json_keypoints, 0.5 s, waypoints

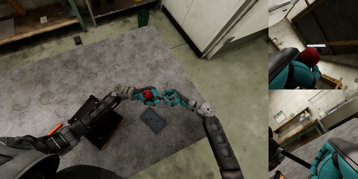R 434 -48 128, -49 80 -36, 83 55 11, 0, tips 19 41 105, 19 54 107, 6 45 63, -10 44 56. L 338 -30 292, -55 -81 20, -76 38 -52, 0, tips 35 -64 103, 20 -39 67, 5 -38 67, -10 -35 61. Base. Camera 211 22 735, 33 14 -93, 40 -92 0
{"right": {"points": [492.8, -143.5, 170.6, 425.9, -53.6, 126.6, 442.4, -42.5, 128.7], "thumb": [18.8, 41.3, 105.0], "index": [19.0, 54.0, 106.9], "middle": [6.3, 45.4, 62.5], "ring": [-9.9, 43.6, 55.6]}, "left": {"points": [404.0, 67.2, 267.2, 330.6, -26.3, 286.6, 345.8, -34.0, 297.0], "thumb": [34.7, -64.3, 102.9], "index": [20.0, -38.6, 67.0], "middle": [5.4, -37.8, 66.6], "ring": [-9.6, -34.7, 60.8]}, "base": [0.0, 0.0, 0.000]}

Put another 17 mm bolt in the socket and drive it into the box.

{"right": {"points": [456.1, -159.5, 163.7, 427.4, -48.9, 125.7, 445.9, -43.9, 131.7], "thumb": [19.8, 46.4, 102.0], "index": [20.0, 50.1, 104.7], "middle": [6.3, 45.0, 62.9], "ring": [-9.9, 43.2, 56.0]}, "left": {"points": [404.5, 66.6, 268.5, 330.8, -26.8, 287.3, 345.9, -34.4, 297.8], "thumb": [33.9, -65.8, 102.0], "index": [21.9, -46.6, 57.0], "middle": [6.2, -44.3, 58.4], "ring": [-10.0, -42.6, 55.0]}, "base": [-0.1, -0.2, 0.000]}
